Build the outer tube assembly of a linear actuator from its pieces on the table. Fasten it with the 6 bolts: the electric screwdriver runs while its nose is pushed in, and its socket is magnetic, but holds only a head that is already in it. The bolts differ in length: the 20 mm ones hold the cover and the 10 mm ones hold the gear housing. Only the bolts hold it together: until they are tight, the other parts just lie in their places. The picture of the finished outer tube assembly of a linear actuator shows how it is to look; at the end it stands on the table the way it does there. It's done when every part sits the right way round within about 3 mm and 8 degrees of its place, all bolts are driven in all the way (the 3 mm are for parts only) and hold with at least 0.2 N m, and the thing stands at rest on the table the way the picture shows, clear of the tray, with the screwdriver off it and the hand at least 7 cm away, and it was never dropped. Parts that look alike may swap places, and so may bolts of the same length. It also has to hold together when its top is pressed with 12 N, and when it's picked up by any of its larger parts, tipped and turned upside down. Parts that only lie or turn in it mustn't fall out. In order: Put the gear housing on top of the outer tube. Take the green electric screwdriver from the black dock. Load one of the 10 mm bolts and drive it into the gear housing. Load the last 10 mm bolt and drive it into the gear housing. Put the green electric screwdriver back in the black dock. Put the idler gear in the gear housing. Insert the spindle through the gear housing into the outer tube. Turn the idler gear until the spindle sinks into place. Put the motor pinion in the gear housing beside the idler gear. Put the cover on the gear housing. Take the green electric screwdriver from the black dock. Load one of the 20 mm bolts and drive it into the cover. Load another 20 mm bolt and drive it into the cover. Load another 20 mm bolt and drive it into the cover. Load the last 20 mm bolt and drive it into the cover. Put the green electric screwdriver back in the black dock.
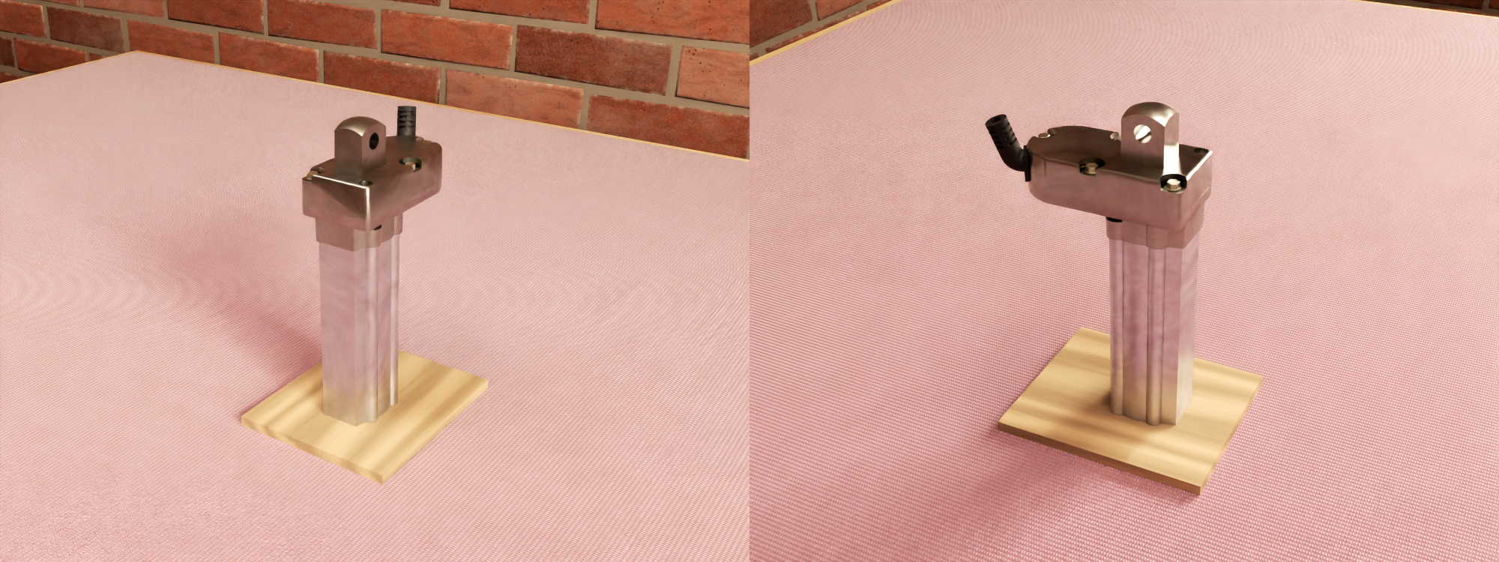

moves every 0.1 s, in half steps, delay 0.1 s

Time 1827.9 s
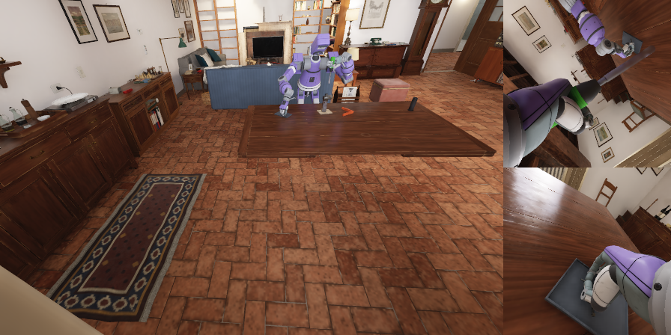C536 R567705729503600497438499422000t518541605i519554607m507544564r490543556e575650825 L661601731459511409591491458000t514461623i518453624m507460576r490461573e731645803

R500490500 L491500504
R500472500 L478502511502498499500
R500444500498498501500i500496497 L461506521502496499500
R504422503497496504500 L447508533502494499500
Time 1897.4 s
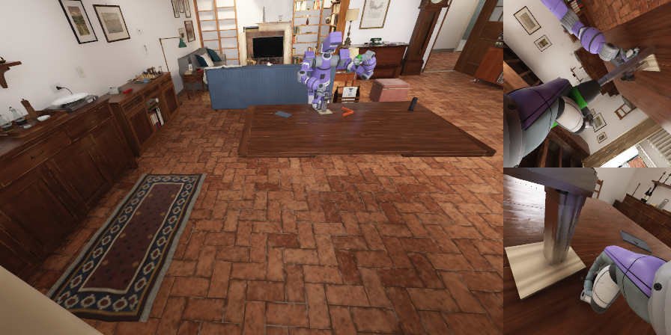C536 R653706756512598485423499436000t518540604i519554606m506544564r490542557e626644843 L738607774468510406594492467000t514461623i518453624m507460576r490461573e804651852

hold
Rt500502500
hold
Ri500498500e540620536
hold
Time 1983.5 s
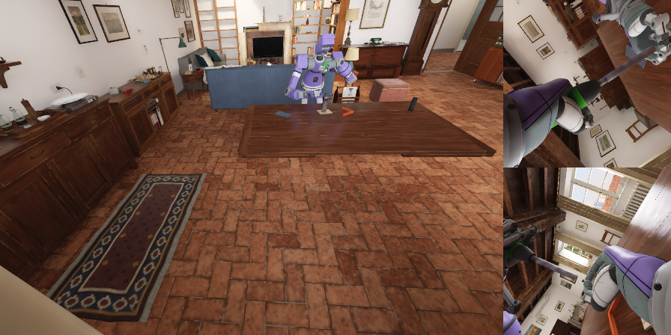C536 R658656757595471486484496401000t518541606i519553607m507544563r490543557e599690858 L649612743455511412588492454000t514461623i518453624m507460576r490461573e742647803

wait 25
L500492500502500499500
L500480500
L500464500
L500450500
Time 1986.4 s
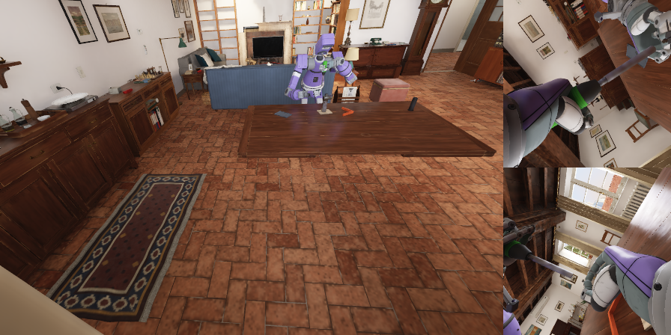C536 R658656757595471486484496401000t518541606i519553607m507544563r490543557e599690858 L649610743454511412588492454000t514461623i518453624m507460576r490461573e741646803

L501446502
L501454502
L500468500
L500484500
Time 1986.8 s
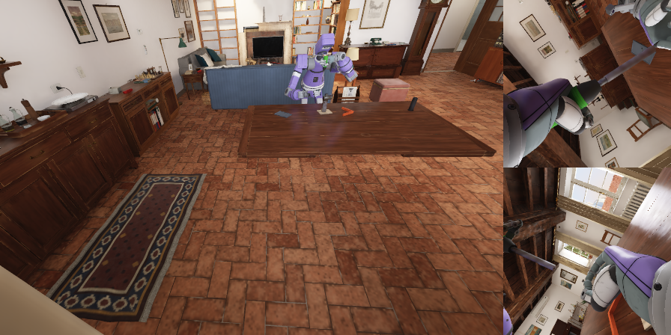C536 R658656757595471486484496401000t518541606i519553607m507544563r490543557e599690858 L649600743454512412588492453000t514461623i518453624m507460576r490461573e739639801

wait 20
Lt509474488
hold
hold
hold
hold
hold
hold
hold
hold
hold
hold
hold
hold
hold
hold
hold
hold
hold
hold
hold
L500506500
L500518500
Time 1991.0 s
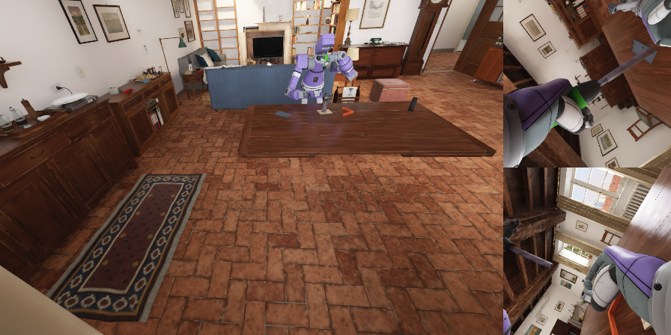C536 R658656757595471486484496401000t518541606i519553607m507544563r490543557e599690858 L649599743455511412588492454000t514461623i518453624m507460576r490461573e739638800

L500534500
L501548502
L501548502
L500542500
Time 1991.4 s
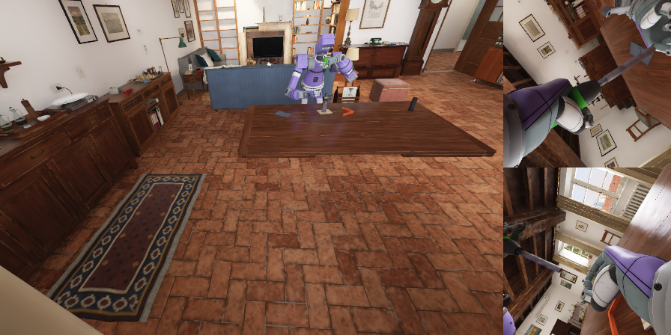C536 R658656757595471486484496401000t518541606i519553607m507544563r490543557e599690858 L649605743455511412588492454000t514461623i518453624m507460576r490461573e740642802

L500526500
L501510502
hold
hold
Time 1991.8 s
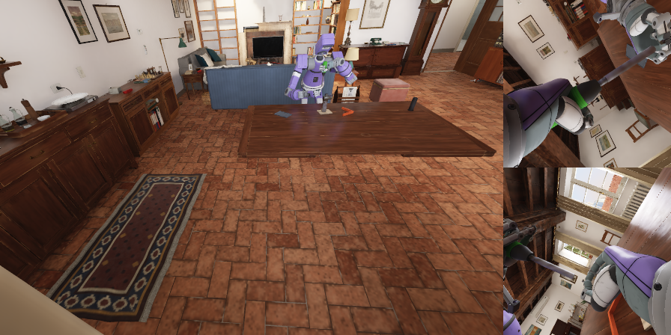C536 R658656757595471486484496401000t518541606i519553607m507544563r490543557e599690858 L649612743455511412588492454000t514461623i518453624m507460576r490461573e742646803

hold
hold
hold
hold
hold
hold
hold
hold
hold
hold
hold
L500500500
hold
hold
hold
hold
L500498500
hold
hold
hold
hold
hold
hold
hold
hold
hold
Lt508474488
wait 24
L500502500502496499500
R500500500498500501500 L498504501501494497500
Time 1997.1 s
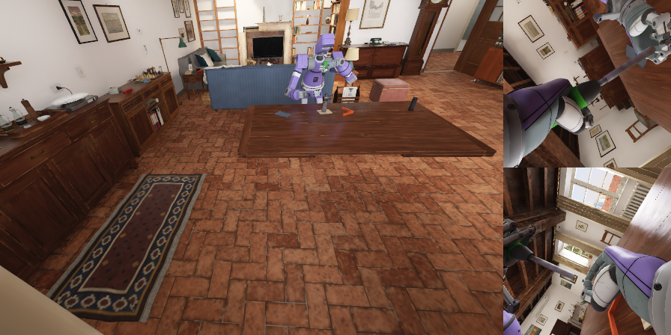C536 R658656757595471486484496401000t518541606i519553607m507544563r490543557e599690858 L649612743455511412588492454000t514461623i518453624m507460576r490461573e742646803

R500498500495502503500 L498506501501496497500
R500496500491504504500 L498502501t509474488
R500496500489506505500 L500500500502498499500
R500496500491506504500
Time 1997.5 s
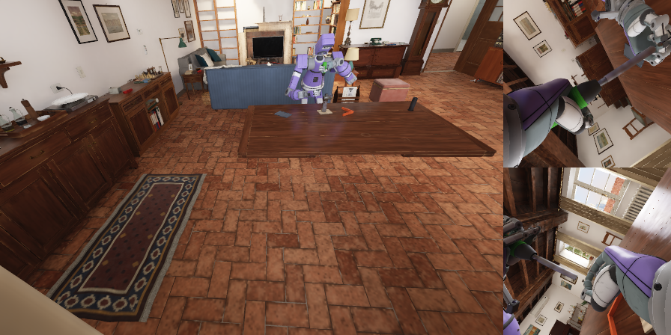C536 R658656757595472485483492402000t518541606i519553607m507544563r490543557e601690858 L649613743457512410589491456000t514461623i518453624m507460576r490461573e741647803

R500498500495502503500
hold
hold
hold
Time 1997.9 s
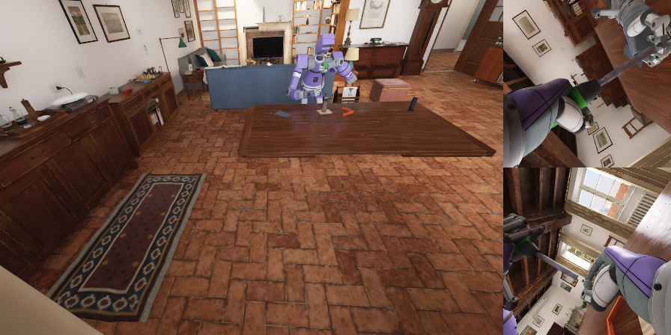C536 R658656757595474485481487403000t518541606i519553607m507544563r490543557e603691858 L649613743458512410590491457000t514461623i518453624m507460576r490461573e741647803

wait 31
Li505524487
hold
hold
R500496500 Li505525486
R501490502504496500500
R501488502
R498490501503498501500 Lt508474488
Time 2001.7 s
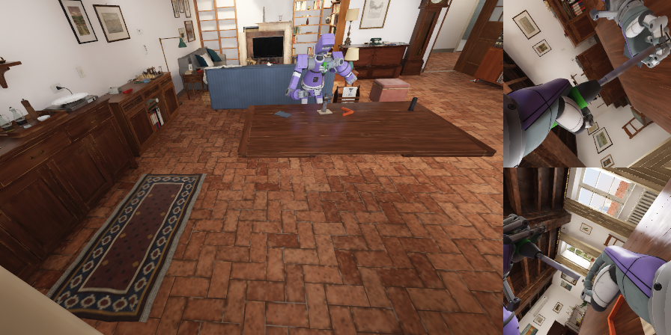C536 R658654757595474486482489402000t518541606i519553607m507544563r490543557e601690858 L649613743458512410590491457000t514461623i518453624m507460576r490461573e741647803

R500492500
hold
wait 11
R500498500
hold
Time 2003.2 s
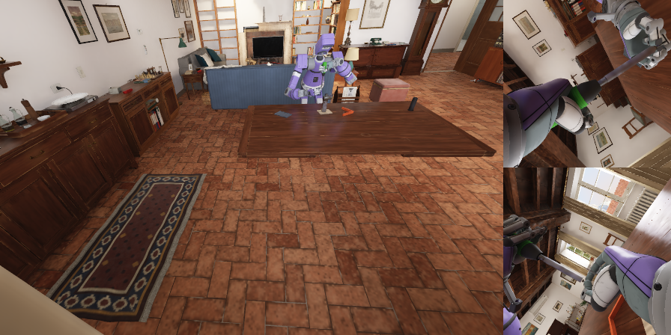C536 R658653757596474486483490402000t518541606i519553607m507544563r490543557e599689857 L649613743458512410590491457000t514461623i518453624m507460576r490461573e741647803

R500498500
R500498500
hold
R501498502
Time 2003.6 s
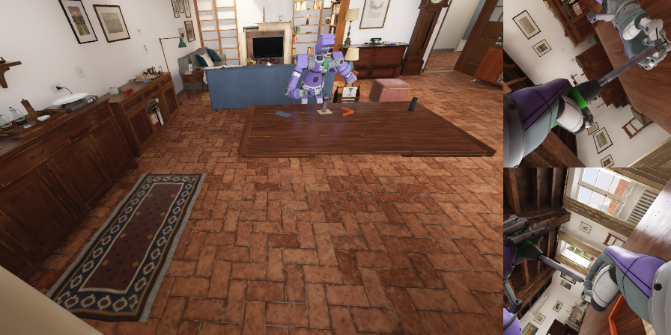C536 R658653757596474486483490402000t518541606i519553607m507544563r490543557e599689857 L649613743458512410590491457000t514461623i518453624m507460576r490461573e741647803

R500498500500494500500
R500498500500484500500
R499498498500476500500
R501498497500472500500
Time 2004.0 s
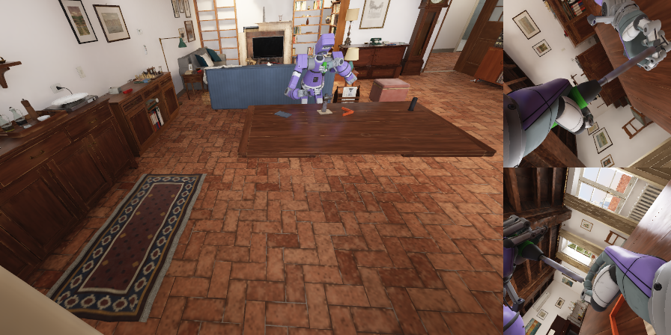C536 R658652757596474491488490401000t518541606i519553607m507544563r490543557e599688855 L649613743458512410590491457000t514461623i518453624m507460576r490461573e741647803

hold
R500498500500510500500
R500500504500530500500
R500500504500538500500
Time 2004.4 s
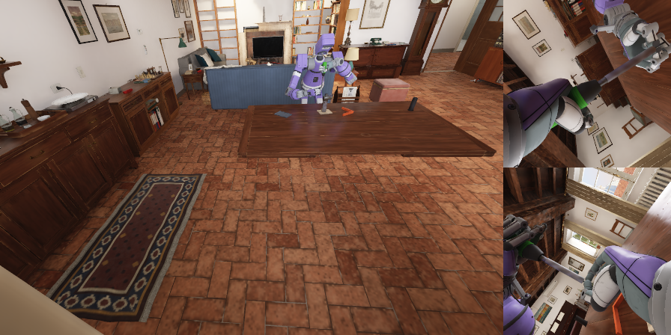C536 R658652757597474499497490401000t518541606i519553607m507544563r490543557e599687852 L649613743458512410590491457000t514461623i518453624m507460576r490461573e741647803

R499500503500538500500
R503500501500538500500
R504496503499526498500
R499498503499500498500e523514506
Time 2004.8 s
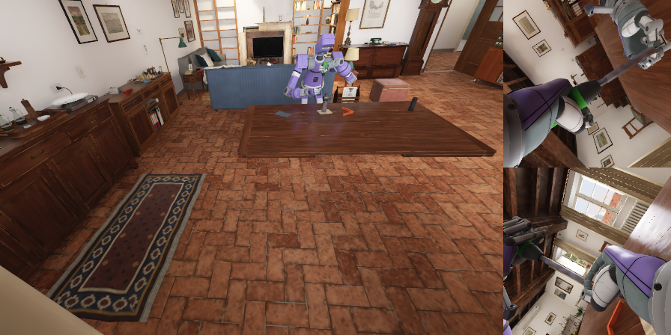C536 R658652756593475473469490405000t518541606i519553607m507544563r490543557e595688859 L649613743458512410590491457000t514461623i518453624m507460576r490461573e741647803

R497500499500480500500
R499502498501472502500
R499498498500476500500
hold
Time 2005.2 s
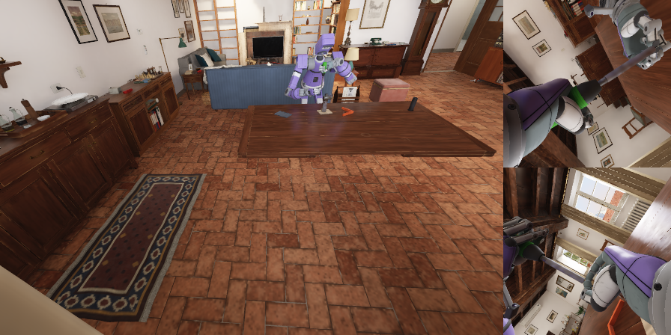C536 R658652757595474480477490403000t519541606i519553607m507544563r490543557e600690858 L649613743458512410590491457000t514461623i518453624m507460576r490461573e741647803

R500500500500496500500
R500504500
R500508500
R500510500
